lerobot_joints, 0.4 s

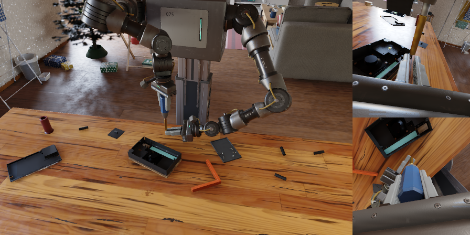R joints 107 -1 -113 118 -61 4 59, 383 -20 255, 0 0 -100, -53 -85 0, 34. L joints 43 34 -108 98 18 13 -138, 380 -10 101, 17 -97 -16, -99 -17 0, 9. Torso joints 824. Base. Camera 1221 291 892, -75 -23 -62, -28 96 -2
{"right_j1.pos": 107.0, "right_j2.pos": -1.4, "right_j3.pos": -112.9, "right_j4.pos": 118.3, "right_j5.pos": -61.5, "right_j6.pos": 4.2, "right_j7.pos": 59.0, "right_grip.pos": 31, "left_j1.pos": 43.1, "left_j2.pos": 33.8, "left_j3.pos": -108.1, "left_j4.pos": 97.7, "left_j5.pos": 18.1, "left_j6.pos": 13.1, "left_j7.pos": -138.2, "left_grip.pos": 8, "t1.pos": 824.3, "forward.pos": 0.0, "left.pos": 0.0, "turn_left.pos": 0.0}

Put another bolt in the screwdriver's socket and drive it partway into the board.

{"right_j1.pos": 107.1, "right_j2.pos": -1.2, "right_j3.pos": -112.9, "right_j4.pos": 118.2, "right_j5.pos": -61.5, "right_j6.pos": 4.3, "right_j7.pos": 58.7, "right_grip.pos": 0, "left_j1.pos": 44.6, "left_j2.pos": 39.1, "left_j3.pos": -109.1, "left_j4.pos": 100.2, "left_j5.pos": 17.3, "left_j6.pos": 15.2, "left_j7.pos": -138.2, "left_grip.pos": 9, "t1.pos": 824.5, "forward.pos": 0.0, "left.pos": 0.0, "turn_left.pos": 0.0}
